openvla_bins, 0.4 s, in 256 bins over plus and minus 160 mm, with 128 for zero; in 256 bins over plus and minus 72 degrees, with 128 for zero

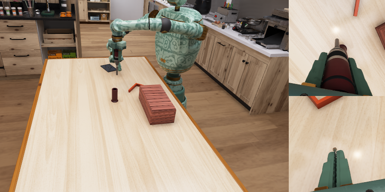R -200 -217 1799, 32 94 -13, -73 16 -66, 2. L -181 -249 1458, -7 86 51, 86 31 -40, 34. Base. Camera 1575, 7 -86 -51

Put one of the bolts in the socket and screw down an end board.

162 154 62 92 150 99 12 128 128 128 128 128 128 0 128 128 128
